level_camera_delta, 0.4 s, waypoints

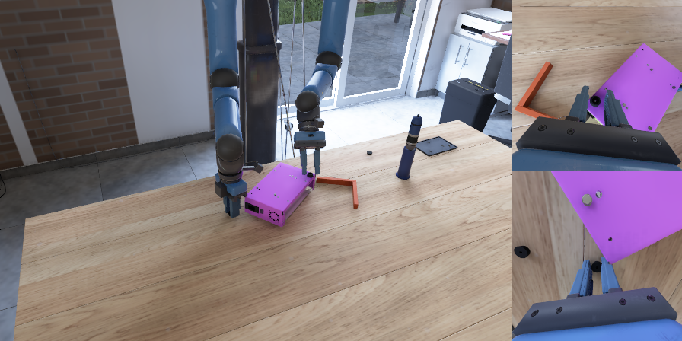R -68 770 910, 0 100 0, 61 0 -79, 20. L 177 697 1019, 3 74 -67, -100 0 -5, 30. Base. Camera 1547, 0 56 83, 100 0 0

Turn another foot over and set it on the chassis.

R499479501506492496480 L502485497503494505500 B500500500
